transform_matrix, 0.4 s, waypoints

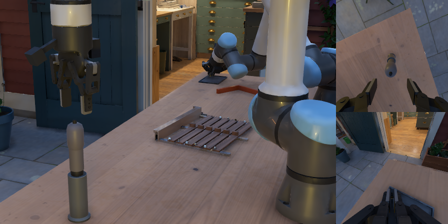R 629 -736 29, 42 -63 -65, -88 -45 -12, 6. L 511 643 256, 0 0 -100, 92 -39 0, 63. Camera 13 1418 513, 35 -89 -29, -93 -37 1
right matrix: 0.216 -0.883 0.416 0.629 -0.627 -0.452 -0.634 -0.736 0.748 -0.124 -0.652 0.029; gripper: 0.006
left matrix: 0.392 0.920 -0.005 0.511 0.920 -0.392 0.002 0.643 0.000 -0.005 -1.000 0.256; gripper: 0.063

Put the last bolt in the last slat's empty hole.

right matrix: 0.215 -0.885 0.413 0.629 -0.629 -0.449 -0.635 -0.737 0.747 -0.124 -0.653 0.041; gripper: 0.000
left matrix: 0.400 0.917 -0.005 0.511 0.917 -0.400 0.004 0.643 0.001 -0.006 -1.000 0.255
